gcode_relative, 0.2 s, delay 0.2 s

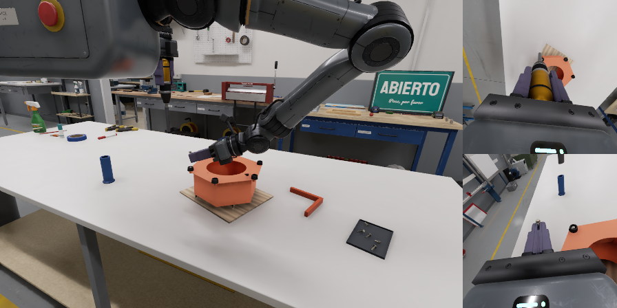R 219 -156 961, -6 93 -35, 99 3 -10, 3. L 286 -36 1184, 0 0 -100, 98 -21 0, 35. Base. Camera -433 -428 1221, 92 21 -33, 23 -97 2

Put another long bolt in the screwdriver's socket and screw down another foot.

T1 G91 G1 X25.5 Y32.1 Z10.0 A3.0 B-2.1 C0.6 S0.2
T2 G91 G1 X0.0 Y0.0 Z0.0 A0.0 B0.0 C0.0 S0.0
